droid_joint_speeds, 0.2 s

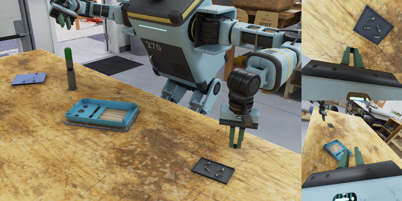R joints 114 85 -67 123 136 -42 110, 461 -240 337, 40 85 -34, 86 -21 47, 18. L joints 120 96 -99 105 -93 81 38, 372 565 67, 0 0 -100, 48 -88 0, 12. Torso joints 357. Base. Camera 1108 933 597, -63 -64 -44, -71 71 -1

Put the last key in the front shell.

[0.00, 0.00, 0.00, 0.00, 0.00, 0.00, 0.00, 0.84, -0.11, -0.30, 0.12, 0.48, -0.10, 0.04, 0.83, 1.00, 0.000, 0.000, 0.000, 0.00]
